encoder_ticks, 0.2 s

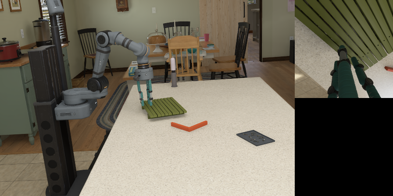R joints 2 18 11 106 -23 70 -144, 522 -135 73, 3 -8 -100, 96 28 1, 40. Torso joints 549. Base. Camera 720 -2020 631, -10 96 -27, 99 8 -8
2070,2253,2174,3254,1784,2846,415,40,549,0,0,2048

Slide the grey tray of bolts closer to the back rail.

2077,2240,2162,3217,1765,2908,394,40,549,0,0,2048
